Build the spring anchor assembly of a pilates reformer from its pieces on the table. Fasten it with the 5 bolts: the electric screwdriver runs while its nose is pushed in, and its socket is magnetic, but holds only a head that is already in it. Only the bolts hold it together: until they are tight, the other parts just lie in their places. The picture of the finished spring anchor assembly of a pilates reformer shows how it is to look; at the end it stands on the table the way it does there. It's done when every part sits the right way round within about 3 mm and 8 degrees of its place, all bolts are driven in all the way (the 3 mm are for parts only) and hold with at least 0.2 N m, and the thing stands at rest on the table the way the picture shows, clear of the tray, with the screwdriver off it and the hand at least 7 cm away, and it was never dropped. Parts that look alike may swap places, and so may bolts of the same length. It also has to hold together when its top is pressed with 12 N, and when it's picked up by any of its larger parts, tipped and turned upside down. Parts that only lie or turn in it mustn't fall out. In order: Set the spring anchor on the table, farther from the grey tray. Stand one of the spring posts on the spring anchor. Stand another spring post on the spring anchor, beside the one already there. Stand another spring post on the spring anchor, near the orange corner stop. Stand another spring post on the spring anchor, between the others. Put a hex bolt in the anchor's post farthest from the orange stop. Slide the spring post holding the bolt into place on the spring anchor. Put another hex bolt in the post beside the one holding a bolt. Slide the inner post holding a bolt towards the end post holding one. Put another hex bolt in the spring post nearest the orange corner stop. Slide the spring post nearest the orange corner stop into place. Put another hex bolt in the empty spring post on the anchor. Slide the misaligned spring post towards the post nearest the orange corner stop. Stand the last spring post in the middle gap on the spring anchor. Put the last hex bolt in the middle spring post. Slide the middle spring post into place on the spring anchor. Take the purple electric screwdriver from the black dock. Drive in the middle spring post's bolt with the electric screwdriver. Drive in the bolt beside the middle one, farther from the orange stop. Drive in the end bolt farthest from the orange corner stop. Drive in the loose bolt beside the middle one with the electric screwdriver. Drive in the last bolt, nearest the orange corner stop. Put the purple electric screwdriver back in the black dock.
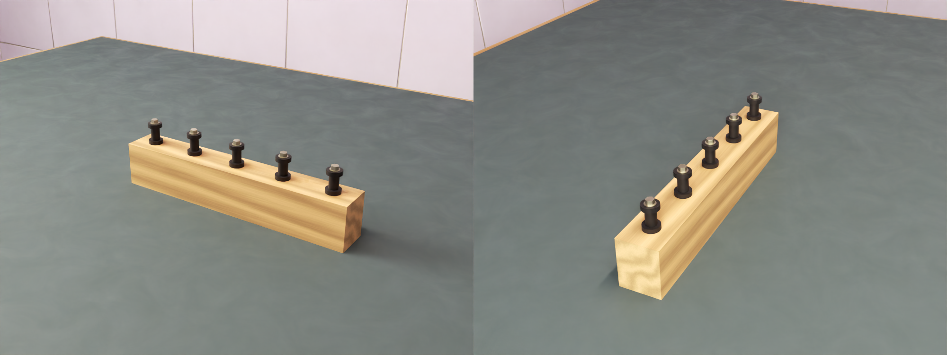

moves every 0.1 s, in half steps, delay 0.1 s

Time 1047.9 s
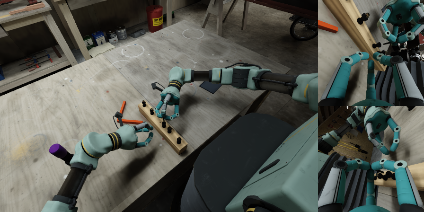C552 R496632337467512406504599511005t500489632i509505632m490505632e582612371 L481644328567553552541415533012t500514646i512493646m488493646e438602227

Ri498497498
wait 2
Rt500503497
Ri499497498
Rt500503498m501498499
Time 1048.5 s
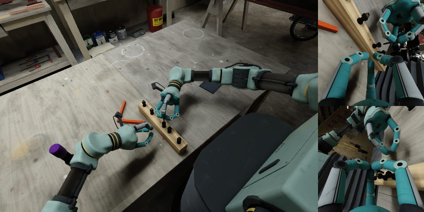C552 R496632337467512406504599511005t500489632i509505632m490505632e582612371 L481644328567553552541415533012t500514646i512493646m488493646e438602227

Rt500505497i498497498m502497498
Rt500506497i497496497m503496497
Ri496496497m504496497
hold
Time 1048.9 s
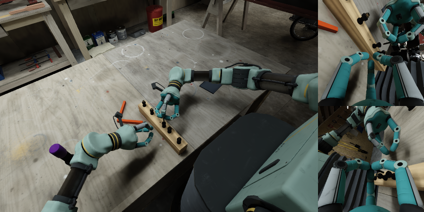C552 R496632337467512406504599511005t500489632i509505631m490504632e582612371 L481644328567553552541415533012t500514646i512493646m488493646e438602227

Rt500505497
Rt500504497i497496497m503497497
Ri497497498m503497498
Ri498497498m502497498
hold
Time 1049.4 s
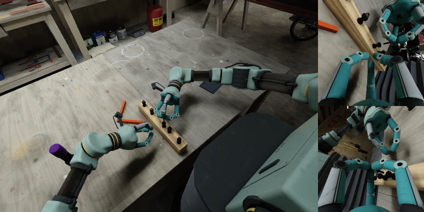C552 R496632337467512406504599511005t500489632i509505631m491504632e582612371 L481644328567553552541415533012t500514646i512493646m488493646e438602227

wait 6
Rt500505497
hold
hold
hold
Rt500504497
hold
hold
Rt500505497i497497498
hold
hold
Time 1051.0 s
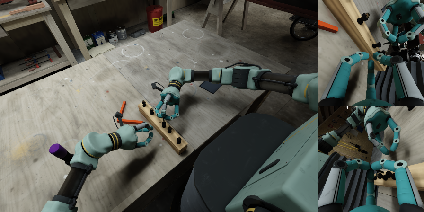C552 R496632337467512406504599511005t500489632i509505631m490504632e582612371 L481644328567553552541415533012t500514646i512493646m488493646e438602227

Rm503496497
hold
hold
Rm503497498
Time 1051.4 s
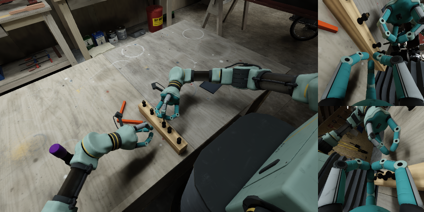C552 R496632337467512406504599511005t500489632i509505632m490504632e582612371 L481644328567553552541415533012t500514646i512493646m488493646e438602227

hold
hold
hold
Rt500504498
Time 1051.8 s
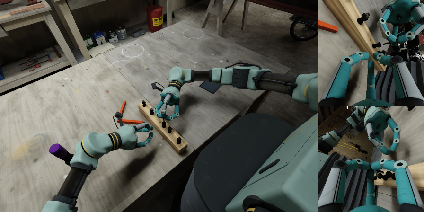C552 R496632337467512406504599511005t500489632i509505632m490504632e582612371 L481644328567553552541415533012t500514646i512493646m488493646e438602227

hold
Ri498497498
Rm502497498
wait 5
Ri499497498
hold
